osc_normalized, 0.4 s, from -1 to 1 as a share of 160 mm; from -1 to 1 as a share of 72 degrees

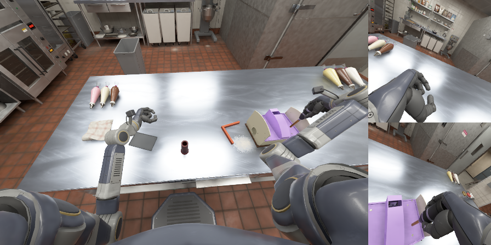R 452 -637 220, 7 0 -100, 77 -63 5, 27, tips 16 26 124, 25 68 125, 5 68 125, -10 43 56, -22 42 51. L 543 112 167, 36 -79 -49, -91 -42 0, 4, tips 17 -33 107, 18 -60 108, 6 -43 74, -10 -41 66, -22 -39 59. Base. Camera 106 -7 675, 59 -4 -80, -7 -100 0

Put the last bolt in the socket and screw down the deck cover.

[0.364, 0.012, 0.076, 0.000, -0.003, 0.267, 0.75, -0.006, 0.000, 0.000, 0.000, 0.000, 0.000, 0.000, 0.000, 0.000, 0.000, 0.000, 0.000, 0.000, 0.000, 0.000, 0.000, 0.000, 0.000, 0.000, 0.000, 0.000, 0.93, 0.000, 0.000, 0.000, 0.000, 0.000, 0.000, 0.000, 0.000, 0.000, 0.000, 0.000, 0.000, 0.000, 0.000, 0.000, 0.000, 0.000, 0.000]
